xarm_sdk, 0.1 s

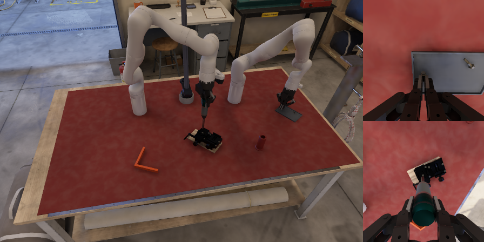R 376 22 298, 1 1 -100, 94 34 2, 33. L 211 610 32, 7 -10 -99, 84 54 0, 3. Camera 1264 -256 1093, -69 12 -71, 17 98 0
right.set_servo_cartesian([376.0, 21.5, 297.8, 179.1, -0.6, 109.9])
right.set_gripper_position(329)
left.set_servo_cartesian([211.4, 609.9, 32.0, 179.9, 7.1, 122.9])
left.set_gripper_position(28)

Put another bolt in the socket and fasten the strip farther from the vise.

right.set_servo_cartesian([376.1, 21.5, 298.8, 179.1, -0.6, 109.9])
right.set_gripper_position(3)
left.set_servo_cartesian([212.3, 609.8, 52.0, 179.8, 7.1, 122.8])
left.set_gripper_position(0)
